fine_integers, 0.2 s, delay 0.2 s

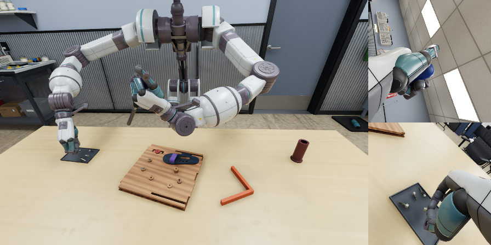R 662 -470 25, 0 -1 -100, 94 34 0, 0, tips 24 49 133, 28 67 135, 9 56 80. L 708 -82 426, -46 -51 73, -86 44 -25, 0, tips 86 -117 98, 31 -42 89, 7 -41 73. Base. Camera 1233 127 550, -85 -9 -52, -8 100 -3
66157,-46959,2494,18000,25649,-60,0,2450,4874,13291,2759,6719,13493,877,5560,8019,70759,-8164,42591,1843,-7822,11367,0,8605,-11682,9772,3087,-4229,8860,740,-4148,7329,0,0,0

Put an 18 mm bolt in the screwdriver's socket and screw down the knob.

66138,-46956,2499,17999,25648,-60,0,2510,5048,13227,2867,6343,13302,879,5563,7966,70716,-8179,42659,1838,-7860,11367,0,8383,-11819,9820,3089,-4303,8221,772,-4548,6988,-8,-7,-1
